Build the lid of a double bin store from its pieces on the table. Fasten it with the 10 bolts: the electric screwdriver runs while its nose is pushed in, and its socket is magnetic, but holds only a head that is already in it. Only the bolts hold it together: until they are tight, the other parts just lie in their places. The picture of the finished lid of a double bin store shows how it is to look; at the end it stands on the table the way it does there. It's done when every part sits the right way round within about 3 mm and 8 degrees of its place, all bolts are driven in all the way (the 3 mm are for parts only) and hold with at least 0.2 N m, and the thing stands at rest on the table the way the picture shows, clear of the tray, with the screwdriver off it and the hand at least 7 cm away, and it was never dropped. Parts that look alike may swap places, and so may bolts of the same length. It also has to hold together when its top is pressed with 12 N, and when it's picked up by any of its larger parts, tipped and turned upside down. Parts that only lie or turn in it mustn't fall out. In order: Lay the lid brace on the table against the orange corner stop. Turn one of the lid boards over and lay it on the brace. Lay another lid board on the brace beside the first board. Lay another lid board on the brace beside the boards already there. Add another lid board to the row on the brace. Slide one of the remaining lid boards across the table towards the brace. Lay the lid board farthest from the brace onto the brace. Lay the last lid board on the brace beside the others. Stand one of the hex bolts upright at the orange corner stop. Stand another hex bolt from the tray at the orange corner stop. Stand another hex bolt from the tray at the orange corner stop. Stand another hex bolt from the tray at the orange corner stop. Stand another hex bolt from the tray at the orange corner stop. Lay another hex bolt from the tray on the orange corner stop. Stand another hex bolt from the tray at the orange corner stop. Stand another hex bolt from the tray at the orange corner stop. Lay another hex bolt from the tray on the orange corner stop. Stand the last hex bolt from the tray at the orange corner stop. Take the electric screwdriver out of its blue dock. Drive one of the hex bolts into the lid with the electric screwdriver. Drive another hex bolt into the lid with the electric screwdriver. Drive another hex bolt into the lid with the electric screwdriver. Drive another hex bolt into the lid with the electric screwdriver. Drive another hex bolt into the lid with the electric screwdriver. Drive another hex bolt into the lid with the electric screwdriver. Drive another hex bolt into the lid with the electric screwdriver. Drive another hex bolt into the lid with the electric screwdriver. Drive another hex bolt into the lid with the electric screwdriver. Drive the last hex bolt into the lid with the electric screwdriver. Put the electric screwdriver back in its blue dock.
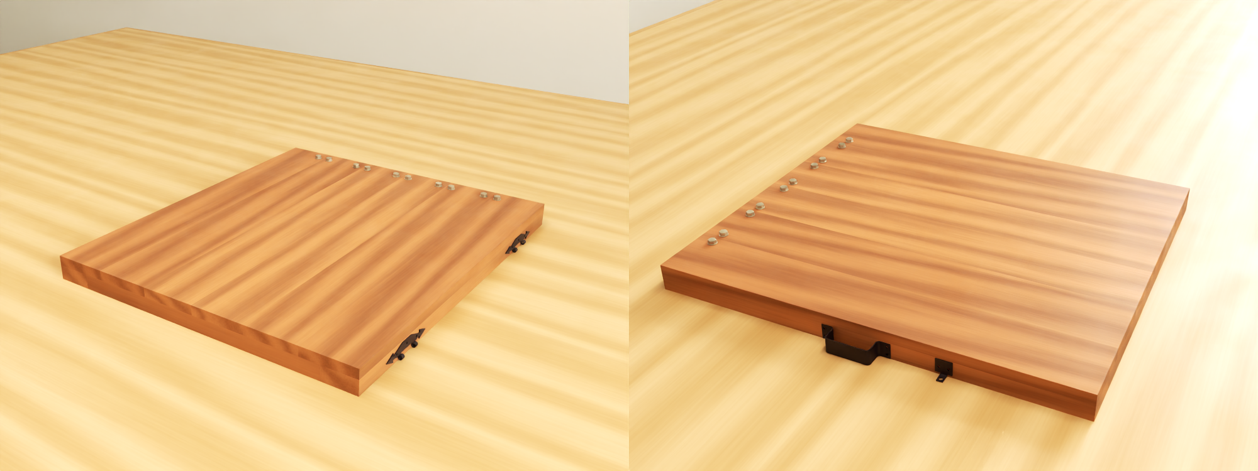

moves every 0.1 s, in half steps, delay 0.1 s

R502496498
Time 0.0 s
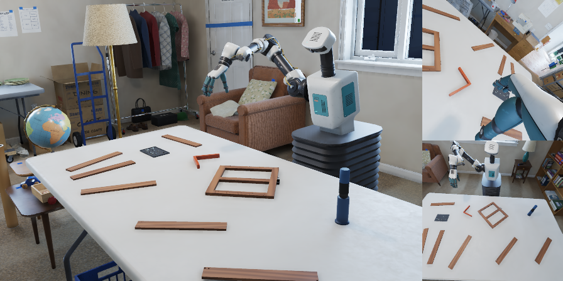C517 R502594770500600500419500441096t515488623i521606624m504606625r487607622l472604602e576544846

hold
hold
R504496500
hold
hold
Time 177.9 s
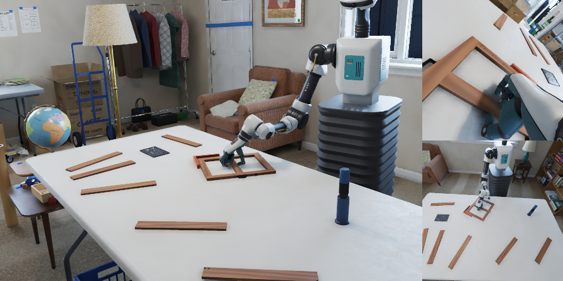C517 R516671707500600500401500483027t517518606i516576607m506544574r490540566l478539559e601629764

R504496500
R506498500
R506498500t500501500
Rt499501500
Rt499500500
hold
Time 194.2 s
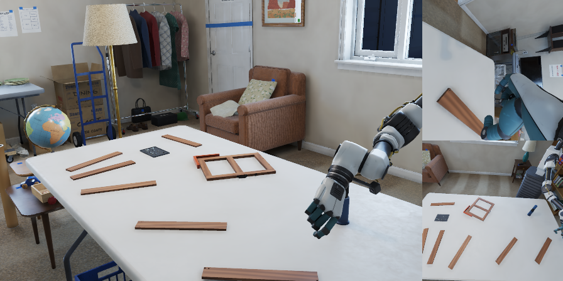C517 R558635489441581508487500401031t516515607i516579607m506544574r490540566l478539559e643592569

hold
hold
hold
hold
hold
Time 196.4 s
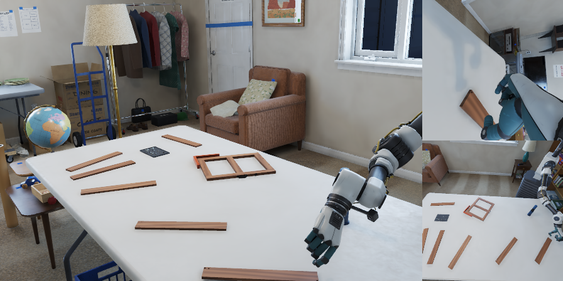C517 R558657490441581507487500401031t516515607i516579607m506544574r490540566l478539559e641613571

R502498502
hold
hold
hold
R504498504
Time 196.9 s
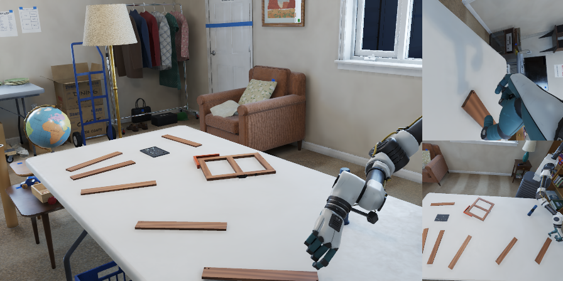C517 R558657490442581508487500401031t516515607i516579607m506544574r490540566l478539559e639615572

hold
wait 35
R502498504
R498514504
R496530504
R496544506
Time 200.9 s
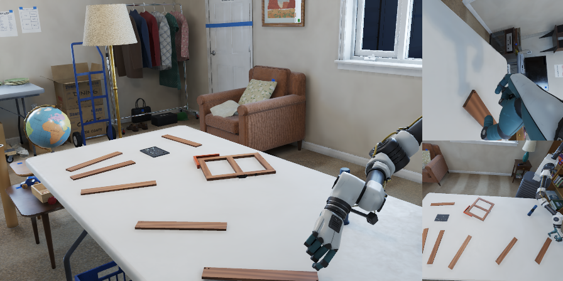C517 R557659490442581508487500401031t516515607i516579607m506544574r490540566l478539559e641616570

R496546506
R500542504
R502534502
R504526504
R504514504
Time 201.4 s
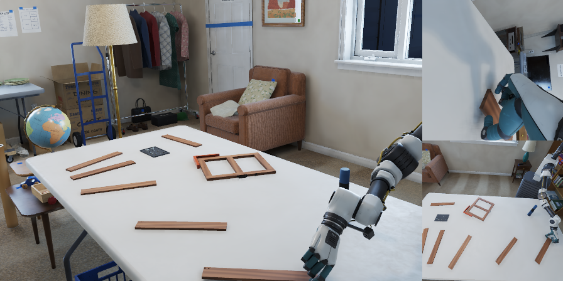C517 R556670490442581508487500401031t516515607i516579607m506544574r490540566l478539559e645618564

R504508504
Rt501500500
hold
hold
hold
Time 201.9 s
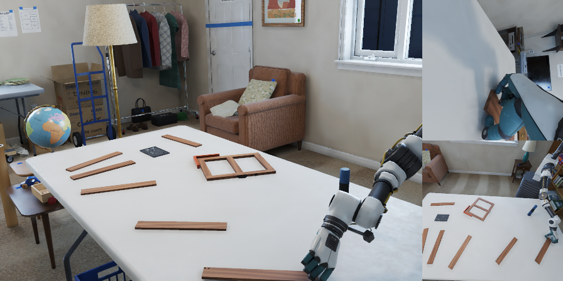C517 R556671490441581507487500401030t515516607i516578607m506544574r490540566l478539559e645617563

Rt502500500i499500501
hold
Rt502502500i500499501
R504504504t502504499i501496499m500500499r500500499
R504500506t502509499i501491498m500500497r500500497l501501498
Rt502512498i502488497
R504498506m500500497r500500497l501501497
Rt502511498i501490498m500500497r500500497
R504496504m500500497l500500498
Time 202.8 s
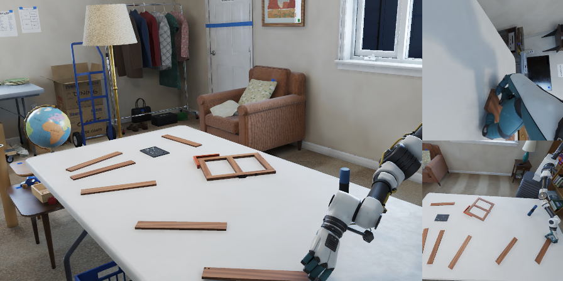C517 R556671490442581508487500401024t515520606i517575606m506544571r490540563l479540556e645618564

Rm500500497r500500497l500500498
R504498504m500500497l500500498
Rm500500497r500501497l500501498
Rm500500497r500501497l500501498
Rm500500497l500501498
